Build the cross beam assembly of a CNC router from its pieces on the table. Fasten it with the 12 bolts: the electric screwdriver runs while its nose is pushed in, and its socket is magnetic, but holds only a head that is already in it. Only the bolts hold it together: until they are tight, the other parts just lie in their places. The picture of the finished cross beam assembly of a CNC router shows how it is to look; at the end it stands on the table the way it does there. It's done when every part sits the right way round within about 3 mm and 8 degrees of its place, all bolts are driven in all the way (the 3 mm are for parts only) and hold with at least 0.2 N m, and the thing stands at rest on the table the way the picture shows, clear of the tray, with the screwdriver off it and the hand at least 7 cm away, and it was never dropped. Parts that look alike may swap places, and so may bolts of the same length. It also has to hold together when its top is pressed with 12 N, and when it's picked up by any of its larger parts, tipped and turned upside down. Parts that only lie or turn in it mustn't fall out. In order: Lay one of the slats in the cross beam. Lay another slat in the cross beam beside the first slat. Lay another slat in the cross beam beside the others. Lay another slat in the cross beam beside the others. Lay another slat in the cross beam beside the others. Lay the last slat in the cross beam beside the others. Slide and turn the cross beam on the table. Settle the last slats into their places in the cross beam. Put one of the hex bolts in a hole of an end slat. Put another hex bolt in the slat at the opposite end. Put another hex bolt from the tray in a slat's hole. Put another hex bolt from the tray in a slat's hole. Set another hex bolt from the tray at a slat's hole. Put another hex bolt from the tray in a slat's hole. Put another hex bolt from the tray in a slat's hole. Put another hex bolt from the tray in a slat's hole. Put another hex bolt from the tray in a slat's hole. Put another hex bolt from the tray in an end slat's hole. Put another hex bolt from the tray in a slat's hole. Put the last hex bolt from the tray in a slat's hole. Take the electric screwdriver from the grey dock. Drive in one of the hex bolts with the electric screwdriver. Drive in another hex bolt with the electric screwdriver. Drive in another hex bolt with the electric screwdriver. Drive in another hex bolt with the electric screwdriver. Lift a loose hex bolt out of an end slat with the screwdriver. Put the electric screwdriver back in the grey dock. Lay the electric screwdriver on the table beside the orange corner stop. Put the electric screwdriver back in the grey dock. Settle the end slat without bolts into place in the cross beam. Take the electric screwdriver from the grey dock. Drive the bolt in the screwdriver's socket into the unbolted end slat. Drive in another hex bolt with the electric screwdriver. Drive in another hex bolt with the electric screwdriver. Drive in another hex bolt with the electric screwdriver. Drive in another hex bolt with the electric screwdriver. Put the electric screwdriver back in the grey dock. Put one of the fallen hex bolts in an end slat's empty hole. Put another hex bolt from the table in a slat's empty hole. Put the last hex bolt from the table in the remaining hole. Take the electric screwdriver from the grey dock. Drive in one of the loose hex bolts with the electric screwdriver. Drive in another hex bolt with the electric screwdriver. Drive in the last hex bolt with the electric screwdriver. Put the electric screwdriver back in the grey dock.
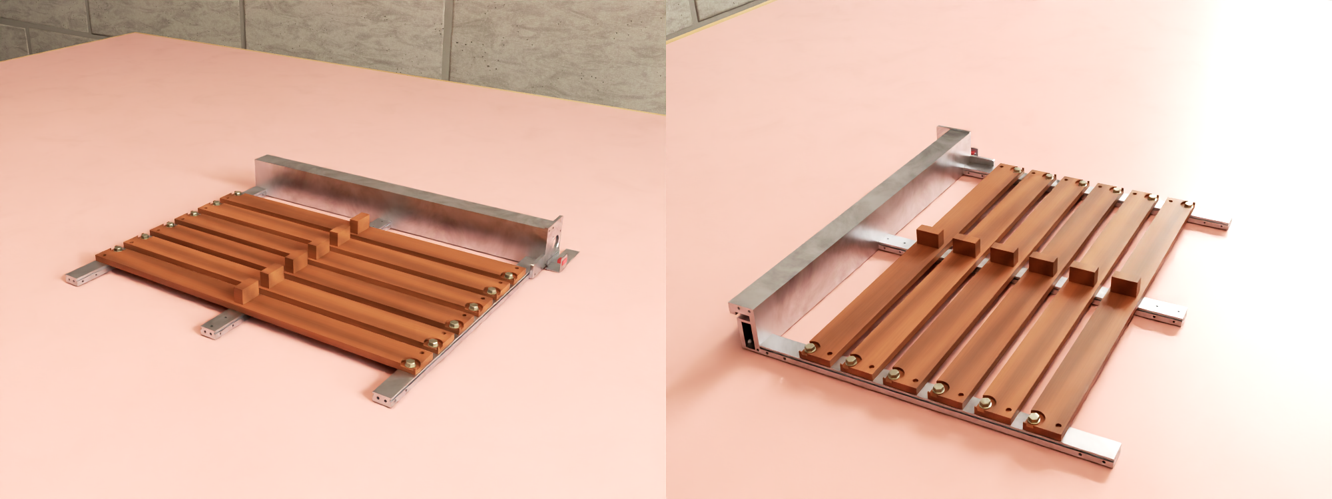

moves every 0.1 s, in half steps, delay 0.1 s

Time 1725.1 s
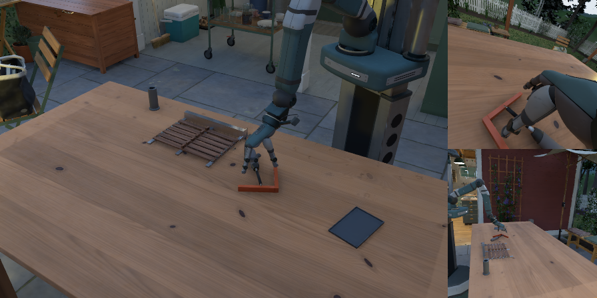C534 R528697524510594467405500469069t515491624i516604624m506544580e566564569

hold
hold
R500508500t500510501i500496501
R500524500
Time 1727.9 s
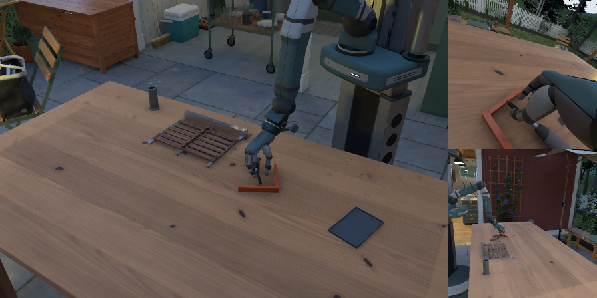C534 R528703524511594468405500469013t516526624i516565625m506543574e564569567

Rt500504500i500495500
Rt499504500i500495500
Rt499504500i500495500
Rt500504500i501495500
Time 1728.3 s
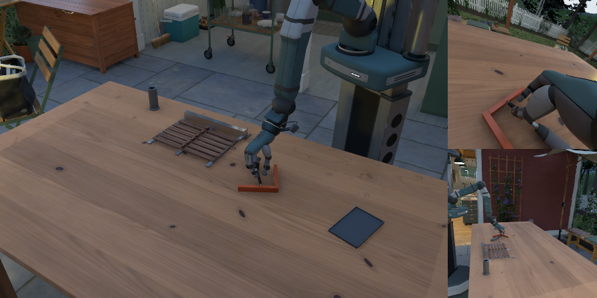C534 R528703524511594468405500469006t515530624i516559626m506543574e564569567

Rt500504500i501495500
Rt500505500i500495500
Rt500505500i500495500
Rt500505500
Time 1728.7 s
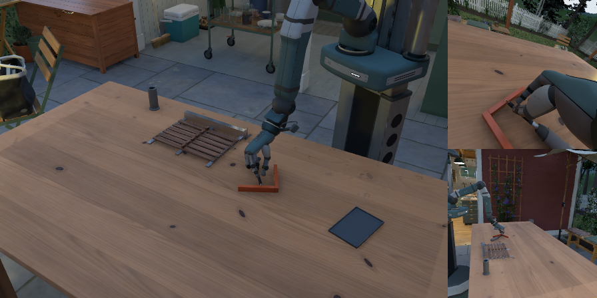C534 R528703524511594468405500469000t515535624i516554626m506543574e564569567

Rt500505500
Rt500505500
Rt500503499i500497499
Rt501511496i502489496m500500498
Rt502519492i504481492m500500497
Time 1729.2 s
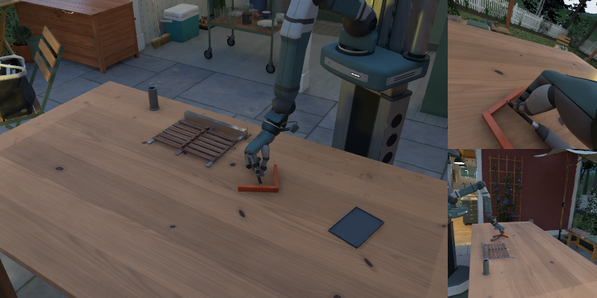C534 R528703524511594468405500469000t515539625i517551626m506543574e564569567

Rt501515495i502487495m500500497
Rt501511497i501492497m500500497
Rt502514496i502490496m500500497
Rt502507498i501496499m500501498
Rt501502500i500502501m500500501
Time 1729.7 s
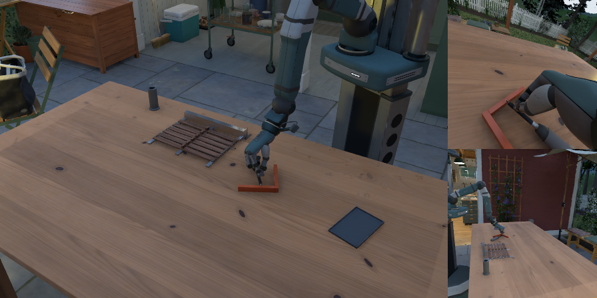C534 R528703524511594468405500469000t514540625i517549625m506543569e564569567

Rm500500503
Rt501512496i501491497
Rt503524490i504478490m500500499
Rt502519493i503483493m500500497
Rt502514495i502487495
